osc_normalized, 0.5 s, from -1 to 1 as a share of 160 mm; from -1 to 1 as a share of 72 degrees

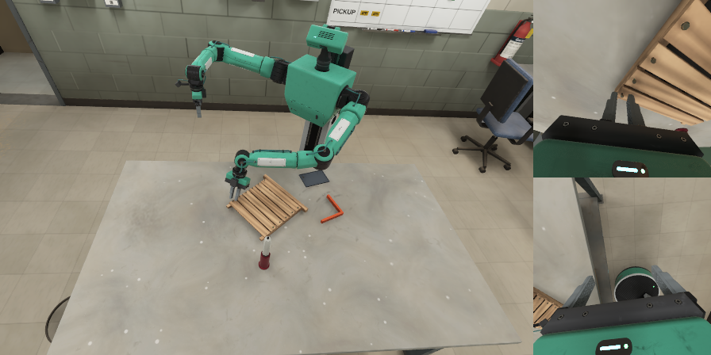R 558 -442 252, -1 0 -100, -69 -73 0, 106. L 780 3 53, 39 8 -92, -18 98 1, 18. Base. Camera 1427 586 1127, -58 -37 -73, -60 80 8

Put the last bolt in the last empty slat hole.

[0.000, 0.000, 0.000, 0.000, 0.000, 0.000, -0.93, 0.001, -0.003, 0.002, 0.000, 0.000, 0.000, 0.67, 0.000, 0.000, 0.000]
